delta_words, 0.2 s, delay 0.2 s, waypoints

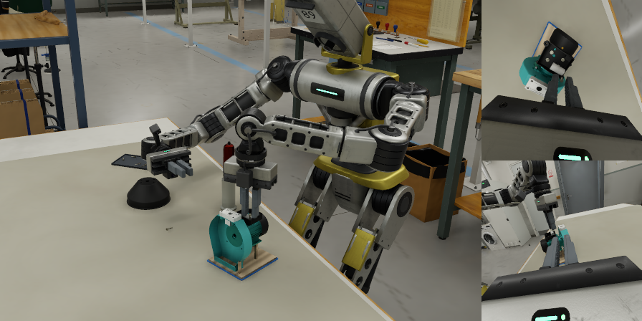R -137 550 1264, 54 -3 -84, -84 0 -54, 10. L 26 577 1105, 0 100 0, 91 0 -41, 14. Base. Camera 724, 0 38 93, 100 -1 0

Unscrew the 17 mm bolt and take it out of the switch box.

R right 1 down 1 near 1 tipaway 0 close 1 L right 1 down 1 cw 29 B500500500
